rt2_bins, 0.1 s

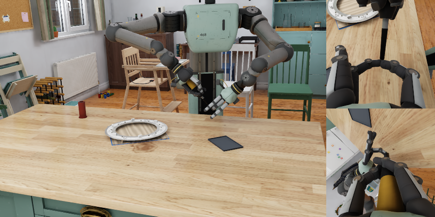R 485 -132 183, 31 65 -69, -74 -29 -61, 21, tips 0 -2 143, 23 -7 141, 0 36 147, -23 -5 144. L 501 -75 94, -25 -69 -68, -93 37 -3, 0, tips 0 8 128, 23 -86 142, 0 -4 131, -23 -81 143. Base. Camera 2224 -415 622, -96 5 -28, 6 100 -4

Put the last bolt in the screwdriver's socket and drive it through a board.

0 129 127 127 133 141 112 244 128 128 128 128 128 128 128 128 128 128 128 128 128 128 128 128 128 128 254 128 128 128 128 128 128 128 127 129 128 128 128 128 128 128
